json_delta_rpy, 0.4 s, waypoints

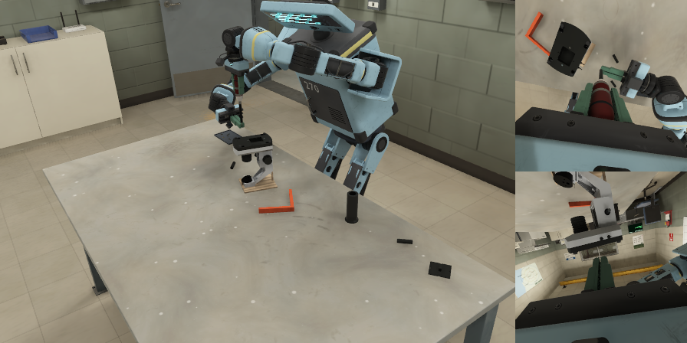R 476 -67 220, 4 98 -18, -100 4 0, 2. L 478 -56 374, 0 0 -100, 0 -100 0, 31. Base. Camera 1374 1518 983, -46 -75 -48, -83 55 -6

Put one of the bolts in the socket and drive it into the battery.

{"right": {"position": {"x": -0.2, "y": -0.2, "z": -0.1}, "rotation": {"roll": -0.2, "pitch": -0.3, "yaw": 0.2}, "grip": 0.00}, "left": {"position": {"x": 1.1, "y": 1.3, "z": 0.0}, "rotation": {"roll": -0.1, "pitch": -0.1, "yaw": 0.7}, "grip": 0.19}, "base": {"forward": 0.0, "left": 0.1, "turn_left": 0.0}}
